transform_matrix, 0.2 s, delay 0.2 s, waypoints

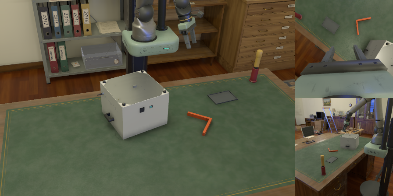R 452 132 350, 23 23 -94, 70 -72 0, 62. Base. Camera 1849 -535 1065, -78 25 -57, 29 96 2
matrix: 0.678 0.696 0.235 0.452 0.656 -0.718 0.232 0.132 0.330 -0.003 -0.944 0.350; gripper: 0.062
base: 0.000 0.000 0.000

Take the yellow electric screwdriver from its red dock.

matrix: 0.334 0.922 0.194 0.441 0.796 -0.387 0.466 0.270 0.505 -0.001 -0.863 0.322
